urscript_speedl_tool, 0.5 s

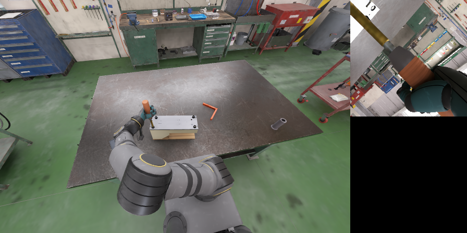R -92 479 403, 91 7 41, -41 4 91, 0, tips 30 55 86, 16 30 59, 5 29 59. Base. Camera 1545, 0 80 59, 100 0 0

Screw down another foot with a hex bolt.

speedl(in_tool([0.003, 0.000, 0.000, 0.00, 0.00, 0.00]), a=5)
rq_move(255)
set_thumb([0.000, 0.000, 0.000])
set_index([0.000, 0.000, 0.000])
set_middle([0.000, 0.000, -0.002])
set_base([0.000, 0.000, 0.000])
